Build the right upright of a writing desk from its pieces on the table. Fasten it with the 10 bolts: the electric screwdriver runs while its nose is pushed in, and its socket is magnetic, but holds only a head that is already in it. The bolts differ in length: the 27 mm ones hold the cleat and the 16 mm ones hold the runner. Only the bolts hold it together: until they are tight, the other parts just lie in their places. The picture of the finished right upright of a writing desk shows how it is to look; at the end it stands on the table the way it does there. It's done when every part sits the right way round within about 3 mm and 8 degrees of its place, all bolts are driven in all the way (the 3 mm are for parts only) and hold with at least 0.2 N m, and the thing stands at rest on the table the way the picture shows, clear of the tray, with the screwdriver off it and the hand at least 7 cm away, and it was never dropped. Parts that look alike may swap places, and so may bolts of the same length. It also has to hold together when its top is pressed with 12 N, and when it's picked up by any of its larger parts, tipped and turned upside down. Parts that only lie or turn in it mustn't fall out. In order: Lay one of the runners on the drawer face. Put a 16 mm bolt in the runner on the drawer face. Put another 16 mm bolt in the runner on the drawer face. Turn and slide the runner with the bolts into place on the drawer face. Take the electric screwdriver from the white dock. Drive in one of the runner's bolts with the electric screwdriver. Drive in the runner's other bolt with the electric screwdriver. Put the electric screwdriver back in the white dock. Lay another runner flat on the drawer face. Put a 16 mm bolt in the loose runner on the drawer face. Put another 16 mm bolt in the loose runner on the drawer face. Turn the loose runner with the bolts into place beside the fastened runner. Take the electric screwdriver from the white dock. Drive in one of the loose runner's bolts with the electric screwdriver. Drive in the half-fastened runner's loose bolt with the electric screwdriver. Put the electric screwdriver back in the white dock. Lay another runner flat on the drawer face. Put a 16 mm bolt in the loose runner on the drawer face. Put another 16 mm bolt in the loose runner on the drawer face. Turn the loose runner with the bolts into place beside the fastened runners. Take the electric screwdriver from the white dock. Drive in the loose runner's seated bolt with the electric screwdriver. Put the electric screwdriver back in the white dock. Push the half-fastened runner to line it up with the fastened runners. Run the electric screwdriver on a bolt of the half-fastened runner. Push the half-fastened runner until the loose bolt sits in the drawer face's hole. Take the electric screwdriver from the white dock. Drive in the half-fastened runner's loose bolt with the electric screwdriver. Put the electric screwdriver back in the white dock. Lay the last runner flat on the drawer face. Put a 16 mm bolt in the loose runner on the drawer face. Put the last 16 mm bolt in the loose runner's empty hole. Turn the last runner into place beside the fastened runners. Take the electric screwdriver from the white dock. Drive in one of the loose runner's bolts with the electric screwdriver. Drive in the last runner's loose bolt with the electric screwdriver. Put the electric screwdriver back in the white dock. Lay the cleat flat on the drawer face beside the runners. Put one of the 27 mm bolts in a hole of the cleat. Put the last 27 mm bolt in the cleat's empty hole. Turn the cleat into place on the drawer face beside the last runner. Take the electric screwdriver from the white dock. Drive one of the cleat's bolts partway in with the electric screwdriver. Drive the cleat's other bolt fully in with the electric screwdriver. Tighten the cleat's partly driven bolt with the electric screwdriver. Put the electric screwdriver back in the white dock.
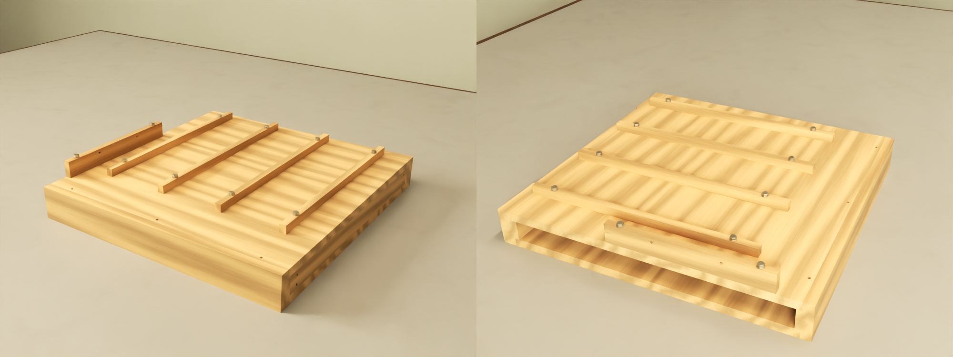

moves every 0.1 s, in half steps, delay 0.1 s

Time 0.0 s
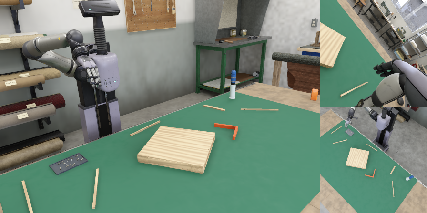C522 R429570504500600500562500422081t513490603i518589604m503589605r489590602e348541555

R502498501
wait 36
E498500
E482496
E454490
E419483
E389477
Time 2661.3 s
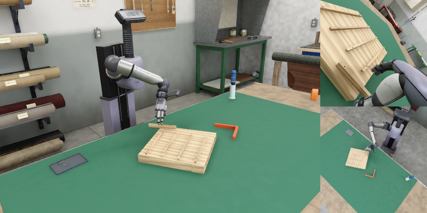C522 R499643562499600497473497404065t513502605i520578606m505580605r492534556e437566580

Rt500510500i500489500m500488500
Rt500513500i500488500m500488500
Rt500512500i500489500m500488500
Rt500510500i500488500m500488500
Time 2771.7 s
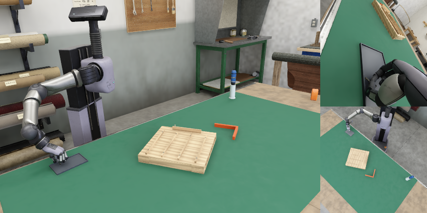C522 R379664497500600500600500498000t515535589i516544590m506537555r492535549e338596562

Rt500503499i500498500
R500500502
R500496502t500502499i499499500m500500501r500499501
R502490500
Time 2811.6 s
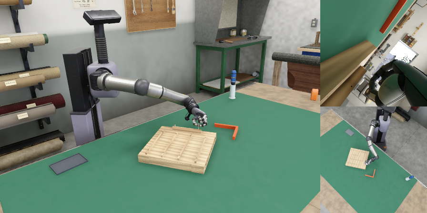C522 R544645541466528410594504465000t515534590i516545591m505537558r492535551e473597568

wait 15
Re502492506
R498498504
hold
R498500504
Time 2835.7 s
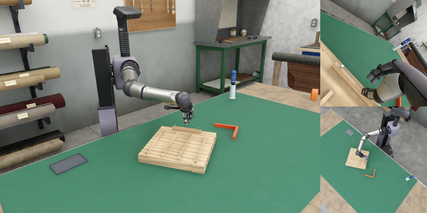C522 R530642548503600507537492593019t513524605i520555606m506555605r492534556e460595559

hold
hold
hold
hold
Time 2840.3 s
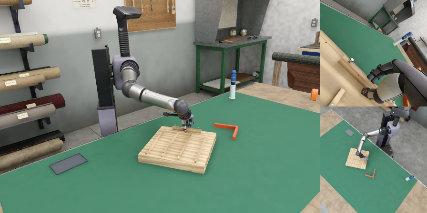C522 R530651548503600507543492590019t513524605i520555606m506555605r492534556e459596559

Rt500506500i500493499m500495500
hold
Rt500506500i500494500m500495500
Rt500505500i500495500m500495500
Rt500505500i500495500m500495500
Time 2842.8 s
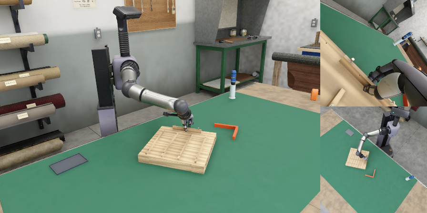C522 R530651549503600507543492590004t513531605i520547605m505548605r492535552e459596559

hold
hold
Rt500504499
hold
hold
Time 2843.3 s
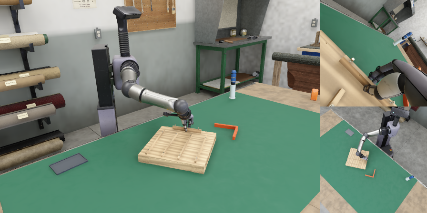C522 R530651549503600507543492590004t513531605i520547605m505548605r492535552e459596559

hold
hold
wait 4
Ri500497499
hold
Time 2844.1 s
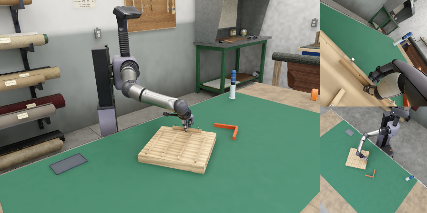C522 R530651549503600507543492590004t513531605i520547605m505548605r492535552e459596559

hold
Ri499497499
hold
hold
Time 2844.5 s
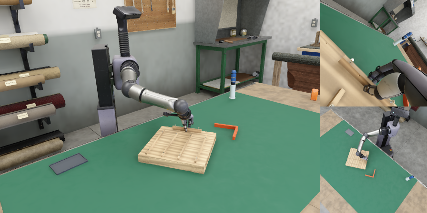C522 R530651549503600507543492590004t513531605i520547605m505548605r492535552e459596559

Rt501506498m500498499
R500488500t501507498i499496499m500497499r500500499
R500476500r500500498
R501458497498504501500
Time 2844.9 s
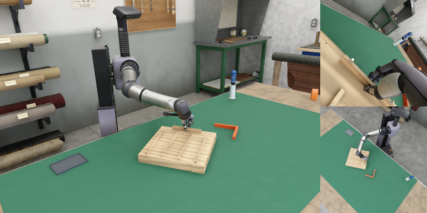C522 R530650548503600507543492590004t513531605i520547606m505548605r492535551e459596559

R504448494500510500500
R510454487500520500500r500501499
R517468479500530500500
R524484474500538500500
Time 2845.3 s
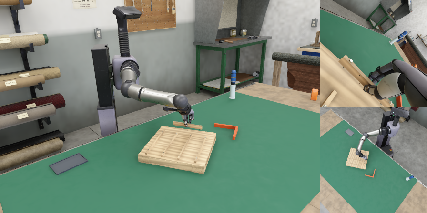C522 R531644547503600507549492587002t513532604i519546605m505547605r492535549e458596559

R525492473500542500500t500506498m500497499
R526496471500542500500
R525496472500542500500
R524498470498542501500
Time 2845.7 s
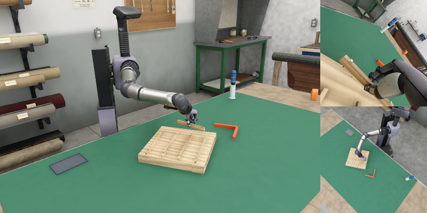C522 R535642542505600506567492574001t513533604i519546605m505547605r492536549e457596559

R526498469497544499500
R526498469499544498500
R526498469499544498500
R525500472500542500500
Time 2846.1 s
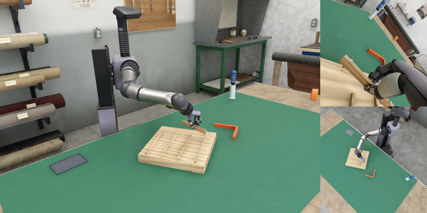C522 R539642537506600505582492557001t512533604i519546605m505547605r492536549e457596559

R525500472500542500500
R525500472500542500500
R526498471499542498500
R525498472497544499500
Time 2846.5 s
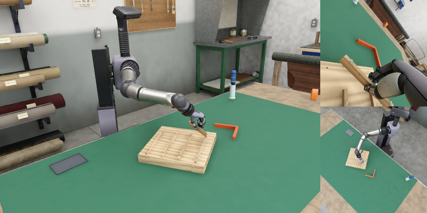C522 R543643532507600504593492536001t512533604i519546605m505547605r492536549e457596559

R525498472497544499500
R525498472500542500500
R525498472500542500500
R524498470500542500500
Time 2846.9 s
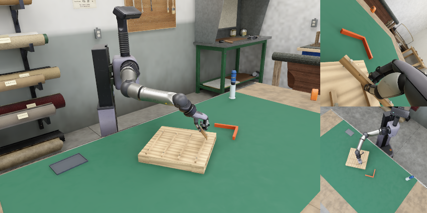C522 R547643527507600502599493514001t512533604i519546605m505547605r492536549e458595559

R524498470500544500500
R524496470499542498500
R527496473499542498500
R525498473497542499500
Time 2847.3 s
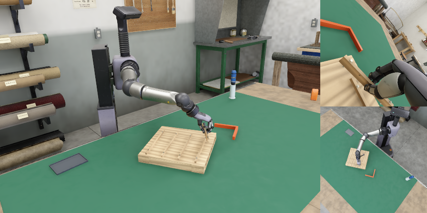C522 R551643522508600500599493490001t512533604i519546605m505547605r492536549e460594559

R525500473498542501500
R524506474498542501500
R522514475500538500500t501505499
R516520482500528500500
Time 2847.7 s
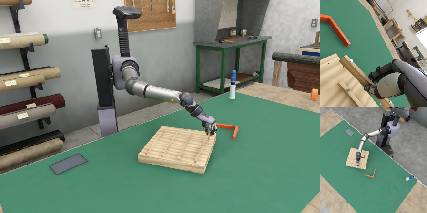C522 R555643518507600498594493468001t512533604i519546605m505547605r492536549e464593560

R509522490
R503518497t501506498
Ri500497499
hold
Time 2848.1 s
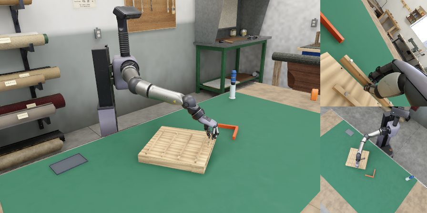C522 R557647516507600498591493459001t513533604i519546605m505547605r492536549e467592561

R499500503
hold
hold
hold
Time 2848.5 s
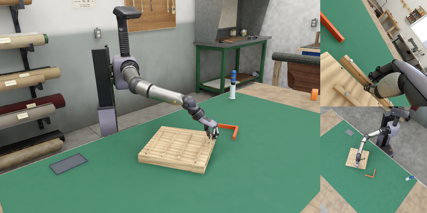C522 R557647516507600498591493459001t513533604i520546605m505547605r492536549e468592561

hold
hold
hold
hold
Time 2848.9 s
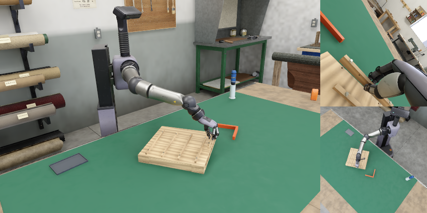C522 R557647516507600498591493459001t513533604i520546605m505547605r492536549e468592561

hold
hold
hold
hold
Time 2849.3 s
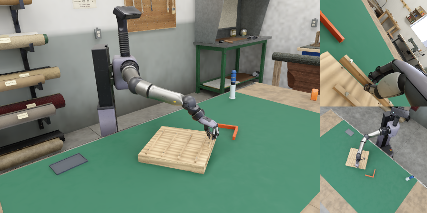C522 R557647516507600498591493459001t513533604i520546605m505547605r492536549e468592561

hold
hold
hold
hold
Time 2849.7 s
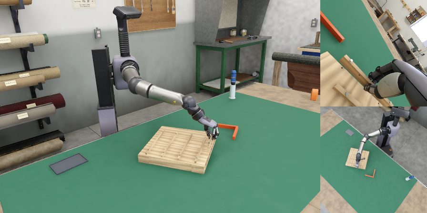C522 R557647516507600498591493459001t513533604i520546605m505547605r492536549e468592561

hold
hold
hold
hold
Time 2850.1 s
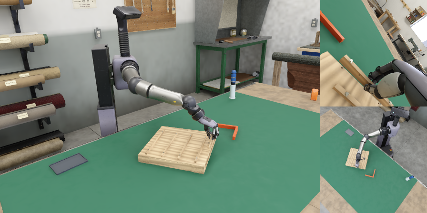C522 R557647516507600498591493459001t513533604i520546605m505547605r492536549e468592561

hold
hold
hold
hold
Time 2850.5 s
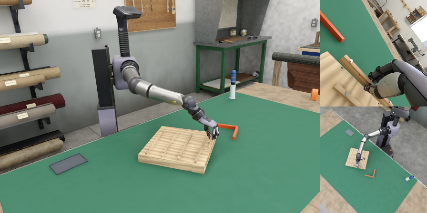C522 R557647516507600498591493459001t513533604i520546605m505547605r492536549e468592561

hold
Ri499497499
hold
hold
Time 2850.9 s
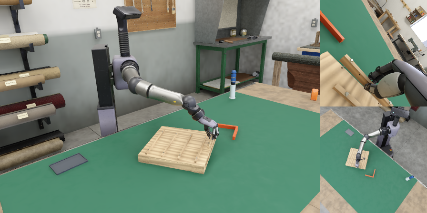C522 R557647516507600498591493459000t513534604i520545605m505546605r492536549e468592561

hold
hold
Rt500504499
hold
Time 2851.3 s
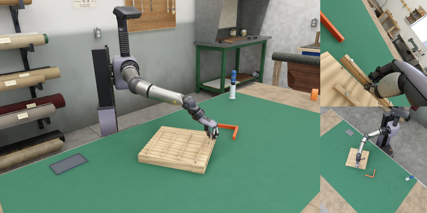C522 R557647516507600498591493459000t513534604i520545605m505546605r492536549e468592561

hold
hold
hold
hold
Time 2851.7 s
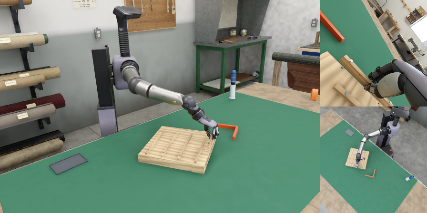C522 R557647516507600498591493459000t513534604i519545605m505546605r492536549e468592561

hold
hold
hold
Rm500497499
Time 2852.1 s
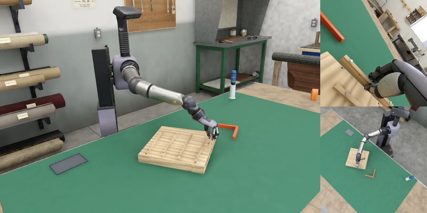C522 R557647516507600498591493459000t513534604i519545605m505546605r492536549e468592561

hold
Rm500498499
R499500503500502500500
R499504503500506500500i500498499
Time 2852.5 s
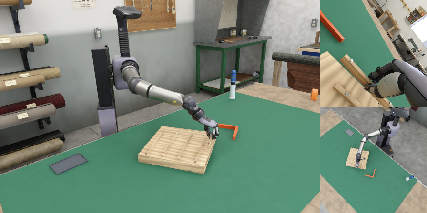C522 R557647516507600498591493459000t513534604i519545605m505546605r492536549e468592561

R499508503t500504499r500499500
R498510501t500503499r500499501
R498510501
R499508503i500499500m500499500
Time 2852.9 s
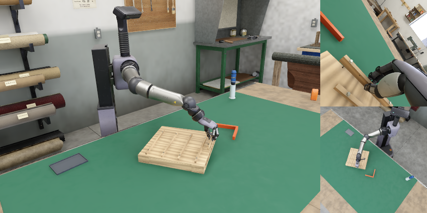C522 R557649516507600498590493457000t513533604i520545605m505546605r492535550e468592561

R499508503
R499506503
R499504503m500498499
R499502503
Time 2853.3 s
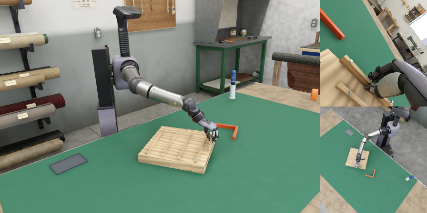C522 R557650516507600498590493457000t513534604i520545605m505546605r492535550e468592561

R499502503
R499504503
Rr500500501
R499504503
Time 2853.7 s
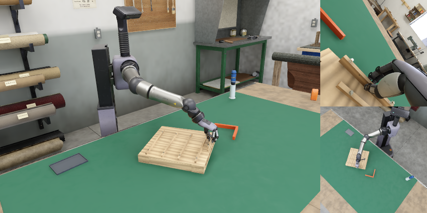C522 R557651516507600498590493457000t513534604i520545605m505546605r492535550e468592561

Ri499498499
R499498503
hold
hold
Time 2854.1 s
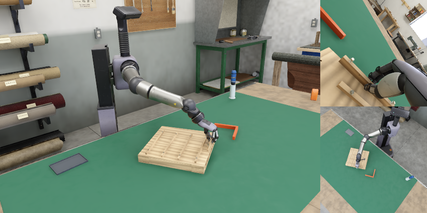C522 R556651516507600498590493457000t513534604i520545605m505546605r492535551e468592561

hold
hold
hold
hold
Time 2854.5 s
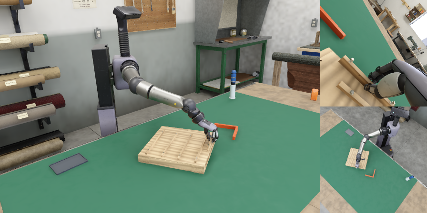C522 R556651516507600498590493457000t513534604i520545605m505546605r492535551e468592561

hold
hold
hold
hold
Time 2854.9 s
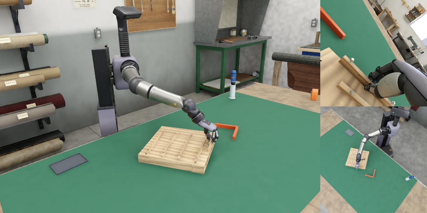C522 R556651516507600498590493457000t513534604i520545605m505546605r492535551e468592561

hold
hold
hold
hold
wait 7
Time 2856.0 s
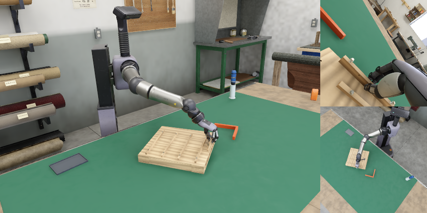C522 R556651516507600498590493457000t513533604i520545605m505546605r492535551e468592561

Ri500499500
hold
hold
hold
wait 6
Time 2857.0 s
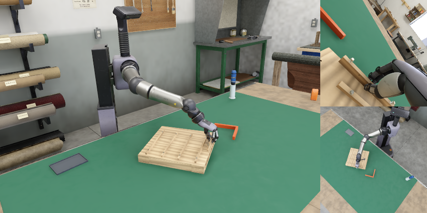C522 R556651516507600498590493457000t513534604i520545605m505546605r492535551e468592561

Ri500498499
hold
hold
hold
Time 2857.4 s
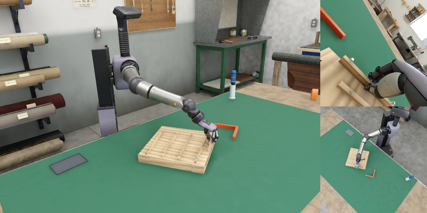C522 R556651516507600498590493457000t513533604i520545605m505546605r492535551e468592561

hold
R503496503499498498500t500502499
R503496503499496498500
R503496503i500499500
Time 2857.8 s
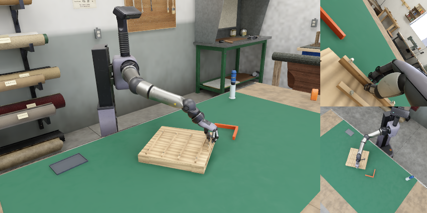C522 R557651516507600498590493457000t513533604i520545605m505546605r492535551e468592561

Rr500500501
Rm500499500
hold
Rt500502500
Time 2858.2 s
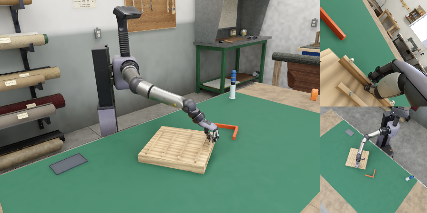C522 R557651516508600498591492458000t513533604i520545605m506546605r492535552e469592561

hold
hold
Rt500503499
hold
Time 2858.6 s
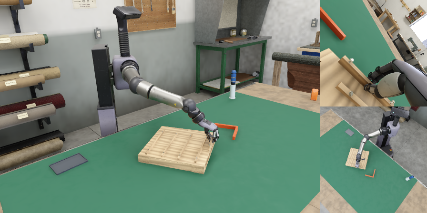C522 R557651516508600498591492458000t513533605i520545605m506546605r492535552e469592561

hold
hold
hold
hold
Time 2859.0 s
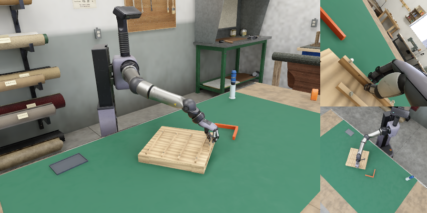C522 R557651516508600498591492458000t513533604i521545605m506546605r492535552e469592561

hold
hold
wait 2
Rt501502500
hold
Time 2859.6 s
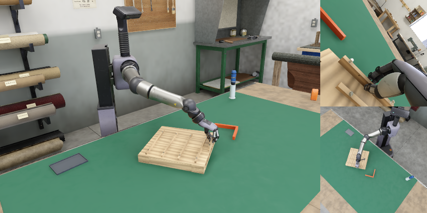C522 R557651516508600498591492458000t513533604i521545605m506546605r492535552e469592561

hold
Rt500503499
Ri499498500
hold
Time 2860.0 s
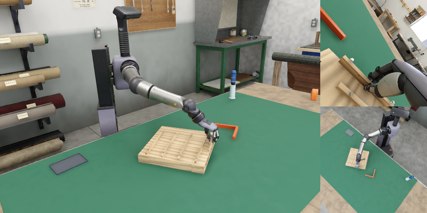C522 R557651516508600498591492458000t513533605i521545605m506546605r492535552e469592561

Rm500498499
hold
hold
hold
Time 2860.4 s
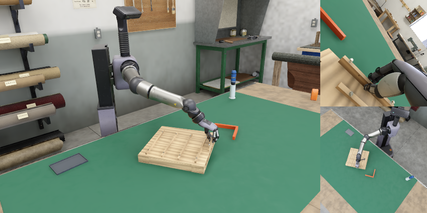C522 R557651516508600498591492458000t513533605i520545606m506546605r492535552e469592561

hold
hold
Rt501504499m499498499
hold
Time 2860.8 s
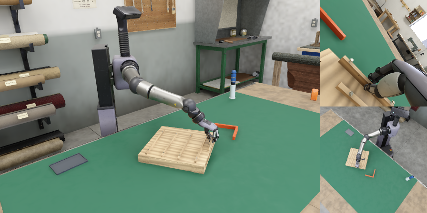C522 R557651516508600498591492458000t513533605i520545606m506546605r492535552e469592561

Ri500498499
hold
Rt500502500i500499500m500499500
Rt499500500i499500500m501500500
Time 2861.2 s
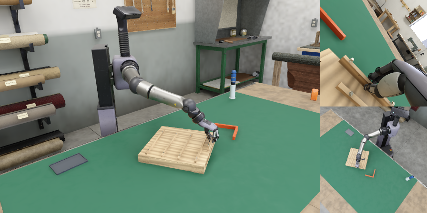C522 R557651516508600498591492458000t513533605i520544606m505546605r492535552e469592561

Rt500499500i500502500m500502500
Rt500497500i500503500m500503500
hold
Ri500502500m500501500
